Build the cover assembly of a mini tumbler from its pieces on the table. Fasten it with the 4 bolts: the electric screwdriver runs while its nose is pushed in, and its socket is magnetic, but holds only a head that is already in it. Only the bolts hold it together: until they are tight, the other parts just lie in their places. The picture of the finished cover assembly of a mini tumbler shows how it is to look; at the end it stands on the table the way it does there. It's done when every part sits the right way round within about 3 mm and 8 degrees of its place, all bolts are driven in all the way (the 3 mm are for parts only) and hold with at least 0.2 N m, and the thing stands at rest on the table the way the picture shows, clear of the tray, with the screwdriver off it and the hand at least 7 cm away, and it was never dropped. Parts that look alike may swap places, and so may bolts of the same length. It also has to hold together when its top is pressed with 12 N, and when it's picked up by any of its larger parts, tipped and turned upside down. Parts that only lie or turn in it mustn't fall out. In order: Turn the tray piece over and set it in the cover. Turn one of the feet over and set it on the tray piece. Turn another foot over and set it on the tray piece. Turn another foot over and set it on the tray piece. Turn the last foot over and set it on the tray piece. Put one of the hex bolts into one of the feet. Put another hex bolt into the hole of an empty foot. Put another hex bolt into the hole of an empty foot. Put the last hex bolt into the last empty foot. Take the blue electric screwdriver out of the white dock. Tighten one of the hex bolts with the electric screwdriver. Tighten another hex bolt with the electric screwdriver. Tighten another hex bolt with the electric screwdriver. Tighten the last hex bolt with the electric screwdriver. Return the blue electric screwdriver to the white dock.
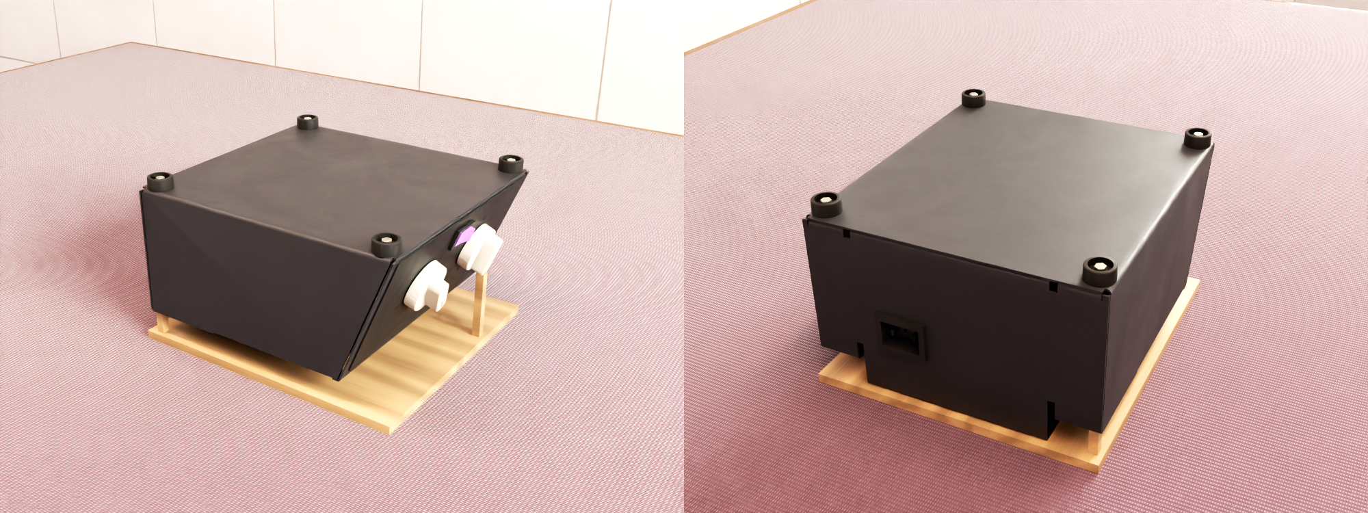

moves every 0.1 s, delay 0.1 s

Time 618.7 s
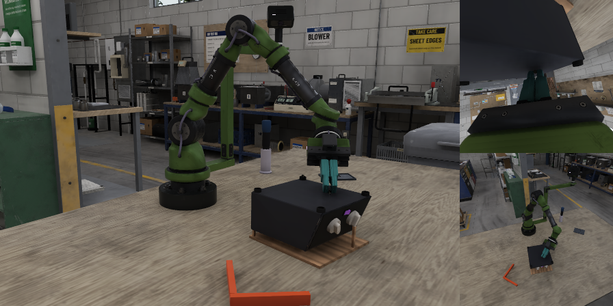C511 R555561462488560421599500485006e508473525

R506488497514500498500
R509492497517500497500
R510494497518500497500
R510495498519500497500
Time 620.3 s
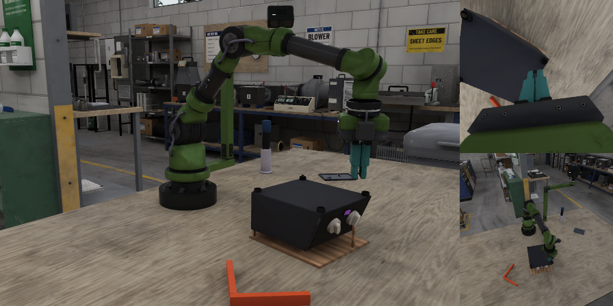C511 R569555459501599511599500485006e506483498

R509507499518500497500
R508509499516500497500
R506510498513500498500
R503507498508500499500
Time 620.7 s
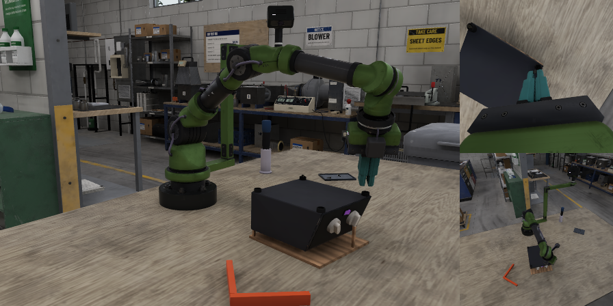C511 R573558458505593536599500485006e510495487

hold
hold
hold
hold
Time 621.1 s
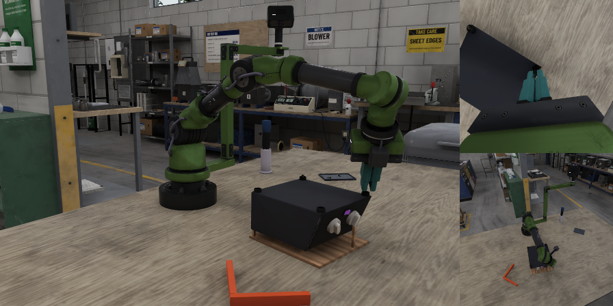C511 R573560458506590543599500485006e512500484

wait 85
R500502501
R501506504
R501508506499500499500
R501507505e500493505
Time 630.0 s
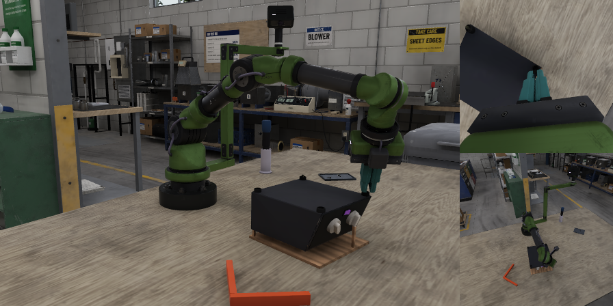C511 R573561458506590542599500485006e512500485

hold
R500501500
hold
hold
hold
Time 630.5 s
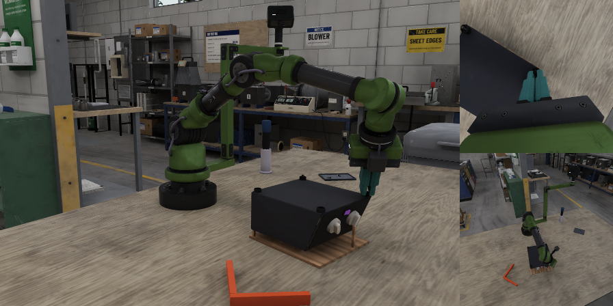C511 R574563459507591542599499485006e512498486

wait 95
R500501500
R500502500
R500503500501500500500
hold
R500501500
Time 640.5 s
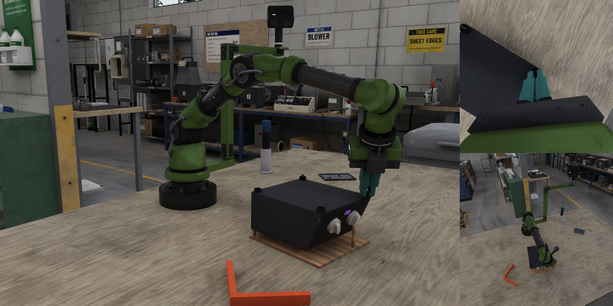C511 R574563459507590542599499485006e512499486

hold
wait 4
R500500500500500500506
hold
hold
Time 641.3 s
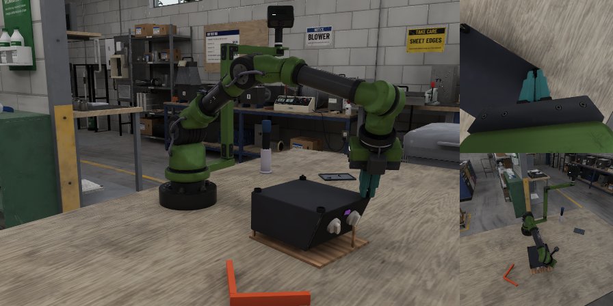C511 R574564459507590543599499485006e512499486

hold
hold
hold
hold
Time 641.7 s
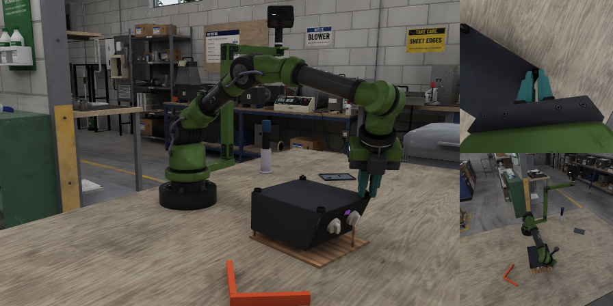C511 R574564459507590543599499485012e512499486

hold
hold
hold
hold
